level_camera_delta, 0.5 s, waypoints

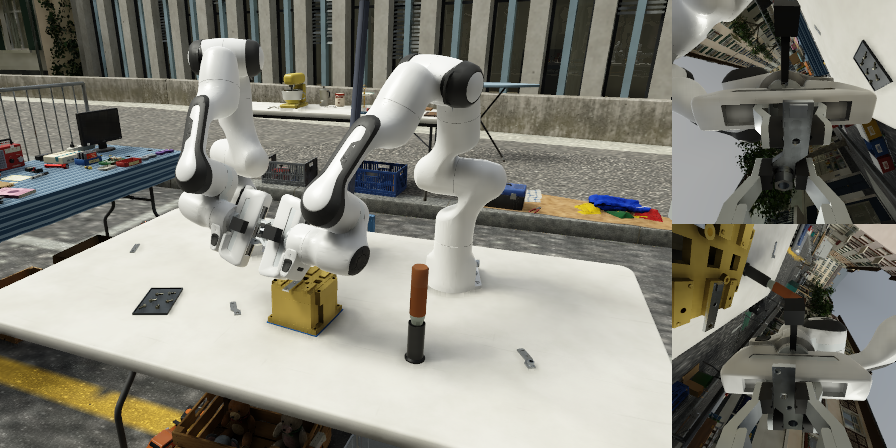R -174 451 1139, 85 14 -51, 36 -87 35, 17. L -178 428 1109, -81 -2 59, -30 87 -39, 18. Camera 689, 0 35 94, 100 0 0

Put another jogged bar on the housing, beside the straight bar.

R500500500500500500513 L500500500500500500490
